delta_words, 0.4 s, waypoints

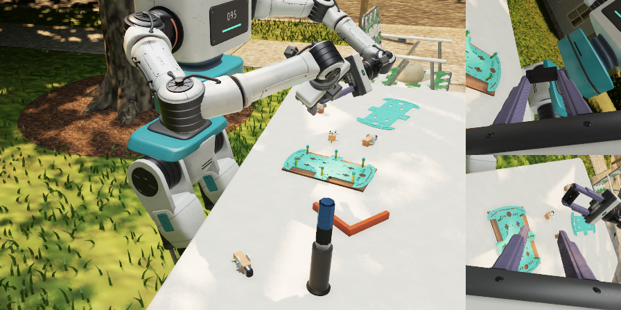R 219 417 1069, 15 64 76, 71 -60 36, 52. L 263 473 1296, -86 22 -47, -38 -87 30, 49. Base. Camera 658, -1 47 88, 100 1 0

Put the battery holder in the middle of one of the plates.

R right 0 L left 14 up 7 near 102 tipnear 24 ccw 4 tipright 5 close 10 B500500500
